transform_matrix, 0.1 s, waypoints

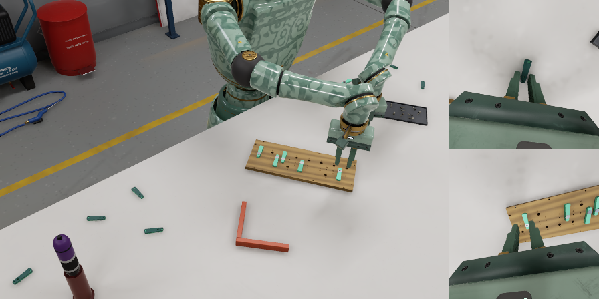R 656 -214 844, 0 1 -100, -82 -57 0, 21. L 553 -4 773, 0 0 -100, 64 77 0, 18. Base. Camera 1151 -1011 1704, -58 45 -68, 61 79 1
right matrix: 0.571 -0.821 -0.003 0.656 -0.821 -0.571 0.009 -0.214 -0.009 -0.003 -1.000 0.844; gripper: 0.021
left matrix: -0.768 0.640 -0.004 0.553 0.640 0.768 -0.002 -0.004 0.001 -0.004 -1.000 0.773; gripper: 0.018
base: 0.000 0.000 0.000

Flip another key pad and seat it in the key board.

right matrix: 0.579 -0.816 -0.002 0.656 -0.816 -0.579 -0.001 -0.214 0.000 0.002 -1.000 0.844
left matrix: -0.765 0.644 0.000 0.553 0.644 0.765 -0.006 -0.004 -0.004 -0.004 -1.000 0.773; gripper: 0.015
